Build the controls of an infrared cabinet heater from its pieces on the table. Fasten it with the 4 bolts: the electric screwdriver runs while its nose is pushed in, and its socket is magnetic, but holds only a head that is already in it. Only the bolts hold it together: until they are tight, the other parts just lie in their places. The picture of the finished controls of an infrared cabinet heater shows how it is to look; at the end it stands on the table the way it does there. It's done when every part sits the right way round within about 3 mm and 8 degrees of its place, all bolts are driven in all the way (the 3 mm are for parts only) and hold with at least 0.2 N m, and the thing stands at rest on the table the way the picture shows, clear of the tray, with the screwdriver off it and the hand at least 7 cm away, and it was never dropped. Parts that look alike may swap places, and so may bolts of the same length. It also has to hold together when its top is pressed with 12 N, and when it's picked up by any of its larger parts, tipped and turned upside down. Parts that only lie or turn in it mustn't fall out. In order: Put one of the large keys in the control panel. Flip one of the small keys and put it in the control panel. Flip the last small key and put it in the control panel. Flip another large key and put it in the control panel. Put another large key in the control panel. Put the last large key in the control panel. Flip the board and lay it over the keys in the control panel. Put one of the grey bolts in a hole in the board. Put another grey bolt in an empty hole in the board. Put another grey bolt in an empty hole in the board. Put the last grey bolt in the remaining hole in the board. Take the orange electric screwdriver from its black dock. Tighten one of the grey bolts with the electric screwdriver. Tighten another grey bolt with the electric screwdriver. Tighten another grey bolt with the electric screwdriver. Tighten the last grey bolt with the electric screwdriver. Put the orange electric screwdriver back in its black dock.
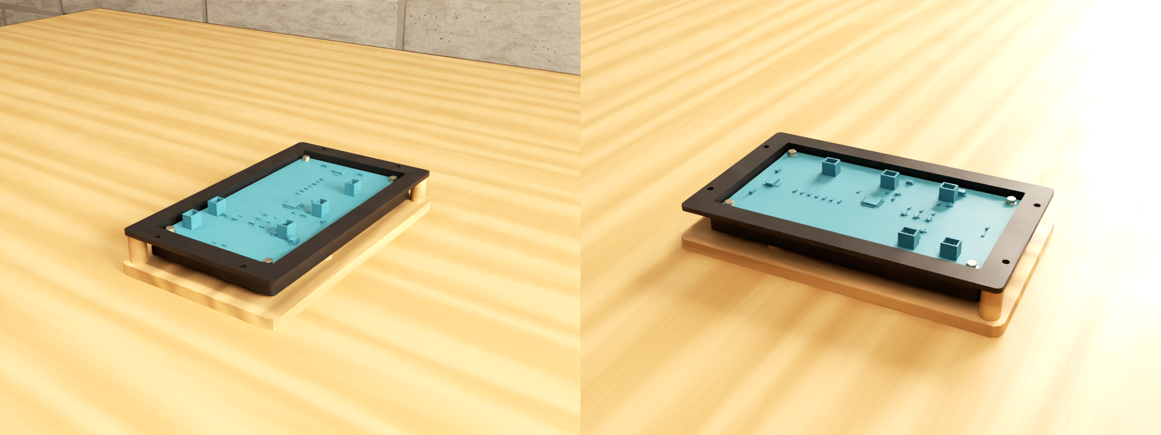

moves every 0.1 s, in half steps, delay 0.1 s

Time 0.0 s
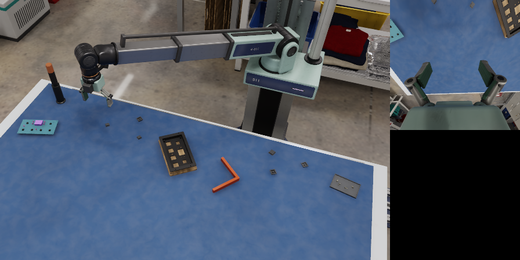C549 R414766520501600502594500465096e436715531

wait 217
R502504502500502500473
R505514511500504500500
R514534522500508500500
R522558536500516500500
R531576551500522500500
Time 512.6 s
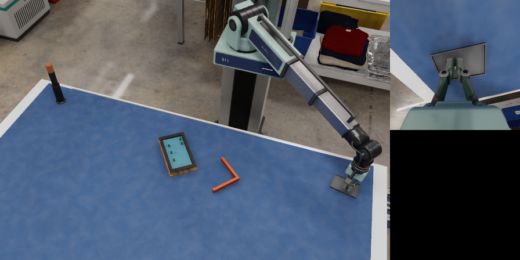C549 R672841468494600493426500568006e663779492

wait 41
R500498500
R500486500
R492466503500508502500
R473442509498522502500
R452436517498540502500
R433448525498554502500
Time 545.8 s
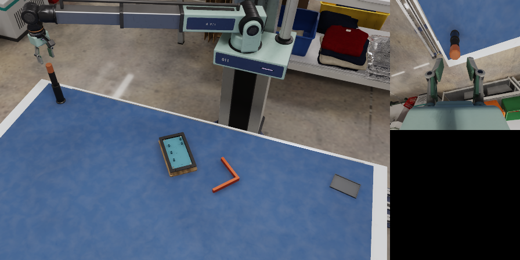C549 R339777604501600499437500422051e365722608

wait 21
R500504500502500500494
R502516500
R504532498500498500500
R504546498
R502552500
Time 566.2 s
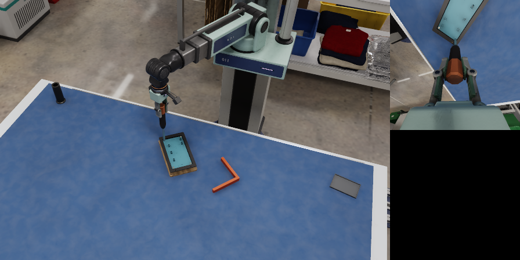C549 R475791531503600500438502421027e492736549

hold
hold
R500508500
hold
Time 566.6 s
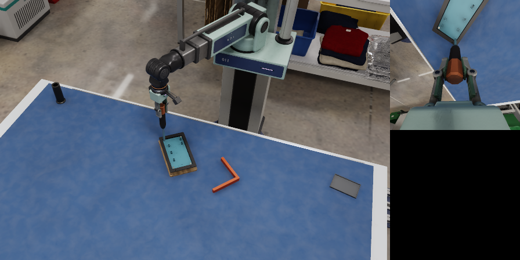C549 R475791531503600500438502421027e492736549

hold
hold
hold
R500508500
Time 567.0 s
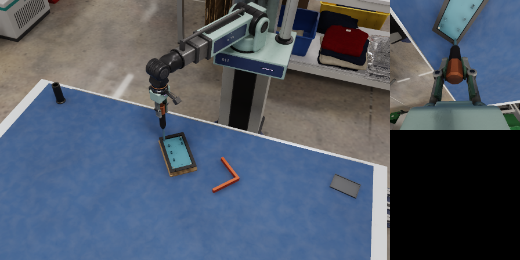C549 R475791531503600500438502421027e492736549

hold
hold
hold
hold
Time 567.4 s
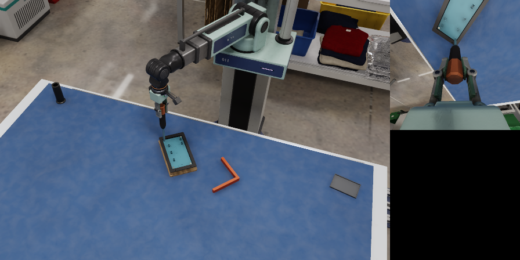C549 R475791531503600500439502421027e492736549

hold
R500508500
hold
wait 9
R502504498502500502500
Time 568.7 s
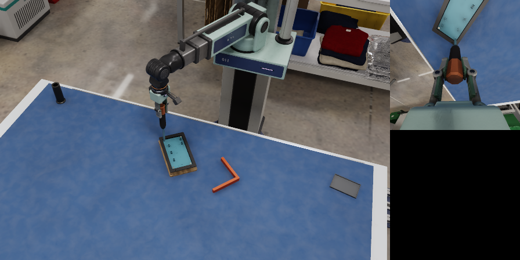C549 R475791531503600500438502421027e492736549

R511498491506500505500
R520496482511500511500
R529498473516500516500
R535502467520500520500
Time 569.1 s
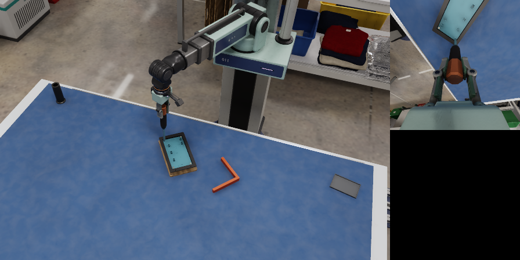C549 R476791529500600502438502421027e495735547

R538506464522500522500
R540508464522500522500
R540512464522502522500
R540516466522502522500
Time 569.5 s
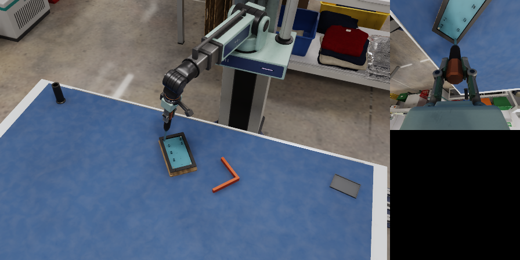C549 R483792523486598516438504422027e506737536

R540518466522500522500
R535516467520500520500
R529502473516500516500
R527482475506502505500
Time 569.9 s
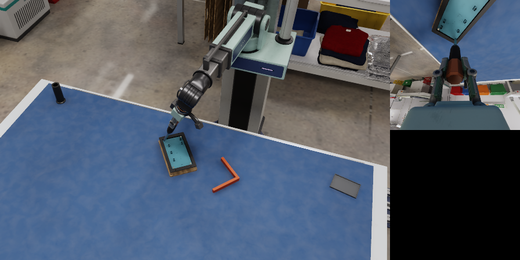C549 R489794518474593527437505422027e517742525

R529458469491500489500
R539448454476500475500
R553452435465500464500
R562466424462500460500
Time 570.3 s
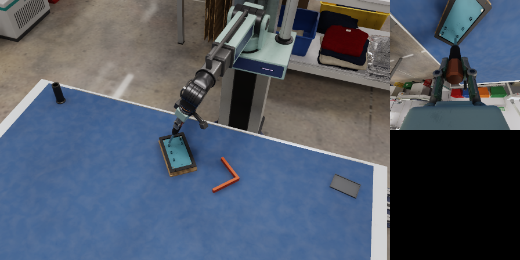C549 R494789512477594525437505423027e519737521

R562482424464500462500
R553496437471500469500
R533510457480500480500
R516516478
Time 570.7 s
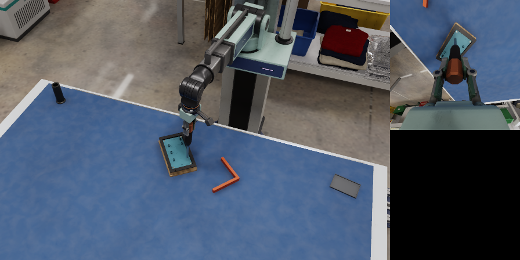C549 R505785499499600504438502422027e518731520

R505514490
R502506498498500498500
hold
hold
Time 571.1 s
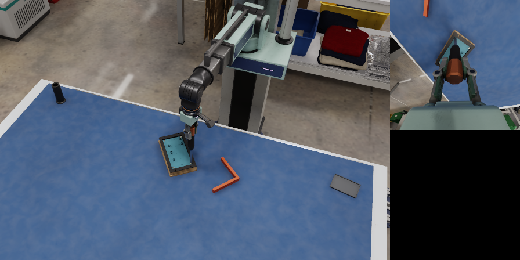C549 R506787497502600500438502422027e517733520

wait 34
R498500500
R498504500
R496508502
R498510502
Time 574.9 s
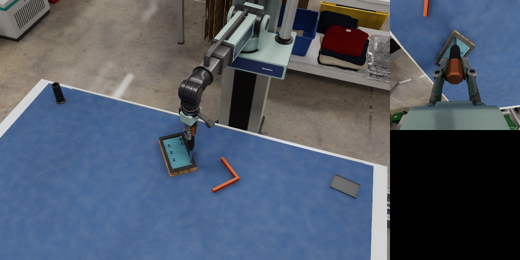C549 R506788497502600500438502422027e517733520

R498510502
R500508500
R500510500
hold
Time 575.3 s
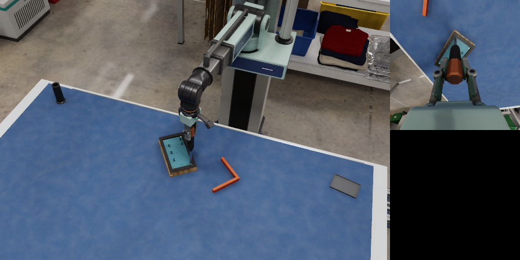C549 R505789498502600500438501422027e517734520

hold
hold
hold
hold
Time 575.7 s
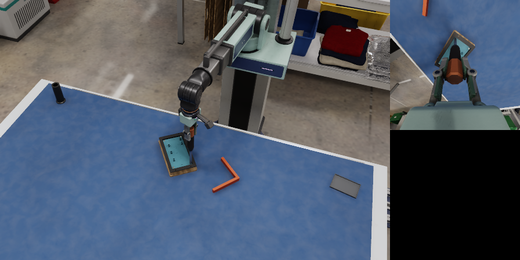C549 R505790498502600500438502422027e516734520

R500506500
R500508500
hold
hold
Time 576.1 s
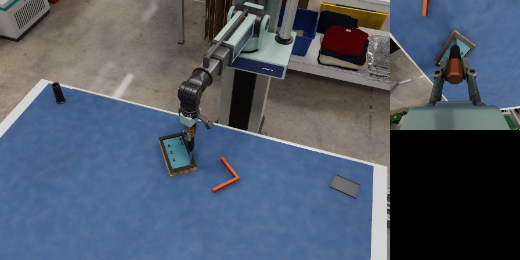C549 R505790498503600500438502422027e516735520

hold
hold
R500508500
hold
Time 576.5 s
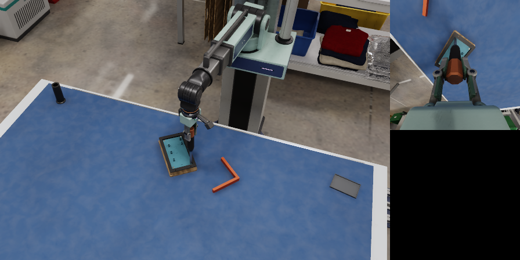C549 R505790498503600500438502422027e516735520

hold
hold
hold
R500508498
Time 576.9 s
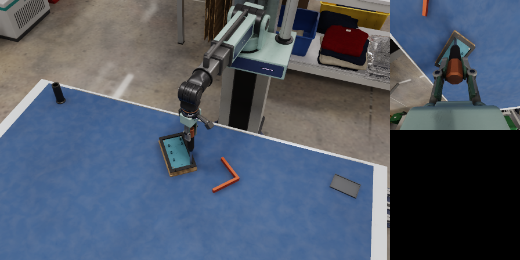C549 R505790498503600500438502422027e516735520

hold
hold
hold
hold
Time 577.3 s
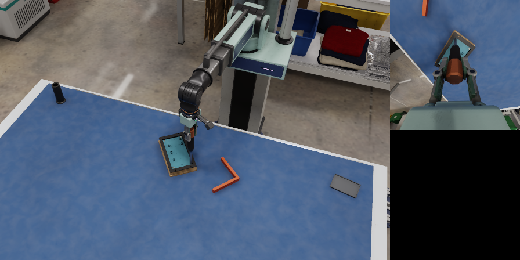C549 R505791498502600500438502422027e517735520

R500508500
hold
hold
hold
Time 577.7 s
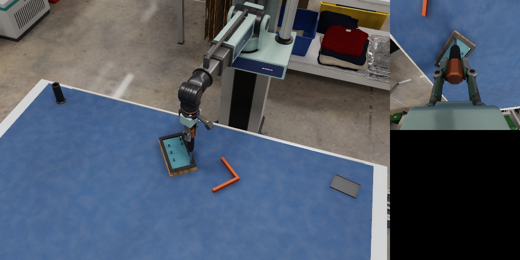C549 R505791498502600500438502422027e517735520

hold
hold
R500508500
hold
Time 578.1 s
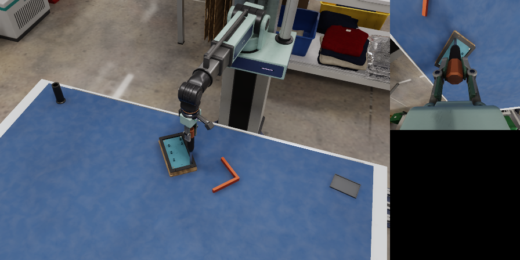C549 R505791498502600500438502422027e517735520

hold
hold
hold
R500508500
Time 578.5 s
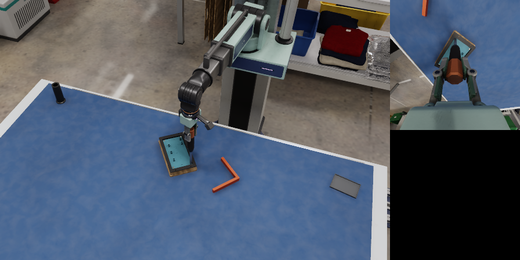C549 R505791498502600500438502422027e517736520

hold
hold
hold
hold
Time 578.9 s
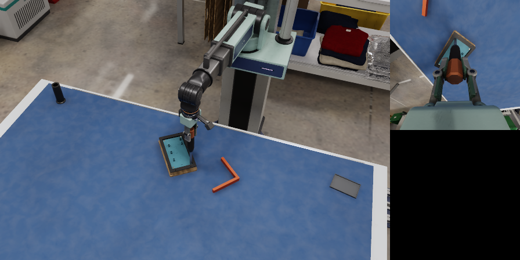C549 R505791498502600500438502422027e517736520

hold
hold
R500508500
hold
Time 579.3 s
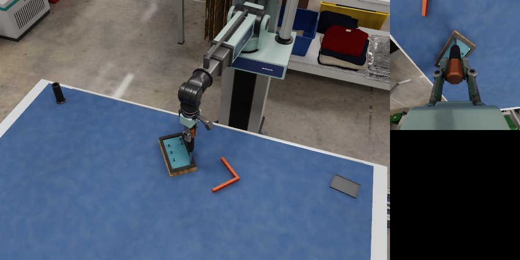C549 R505791498502600500438502422027e517736520

hold
hold
hold
hold
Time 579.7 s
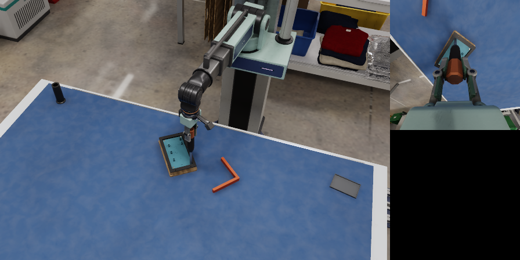C549 R505791498502600500438502422027e517736520

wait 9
R496504498502500498500
R490498495503498494500
R477496494503498486500
R462500494504500478500
R450506495505500472500
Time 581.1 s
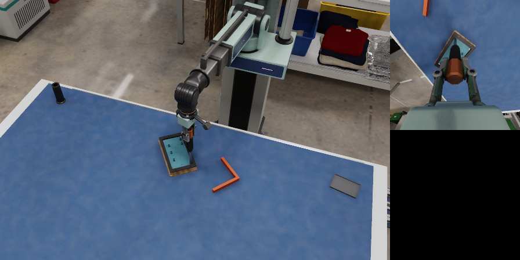C549 R504791497505600501438504421027e514735519

R446510495505500468500
R446514495505500468500
R446516495505500468500
R446518495505500470500
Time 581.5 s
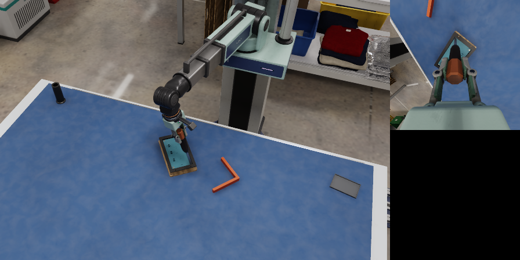C549 R494792496525597504441518422027e497737516

R448520495505500470500
R452514495505500472500
R460504496502500478500
R476480496501498494500
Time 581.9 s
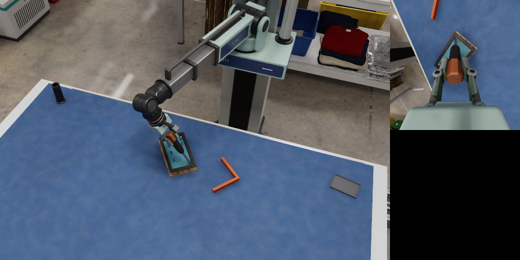C549 R486794495542591506445530422027e480742512

R492450495499498514500
R505438492495498534500
R511446489493498550500
R515466489492500556500
